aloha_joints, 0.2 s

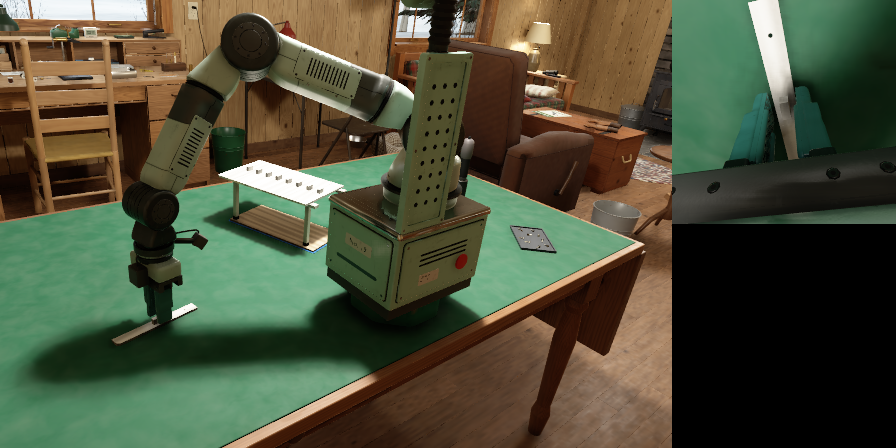R joints -52 65 26 92 -45 34 1, 180 454 787, 0 0 -100, -98 -20 0, 22. Camera -661 738 1392, 69 -58 -42, -61 -79 8
[-0.905, 1.133, 0.449, 1.608, -0.778, 0.589, 0.024, 0.24]

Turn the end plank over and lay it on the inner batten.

[-0.908, 1.145, 0.441, 1.604, -0.783, 0.579, 0.027, 0.24]
